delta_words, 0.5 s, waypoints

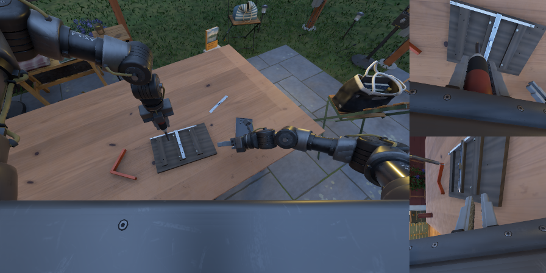R 78 670 343, -84 52 15, 52 70 49, 13. L -174 543 367, 0 100 1, 94 0 34, 32. Base. Head 0 60. Camera 753, 0 87 50, 100 0 0

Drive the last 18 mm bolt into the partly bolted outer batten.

R right 35 down 8 away 25 tipnear 30 cw 23 tipright 12 L left 78 down 25 away 27 tipaway 0 close 21 B500500500 E501500
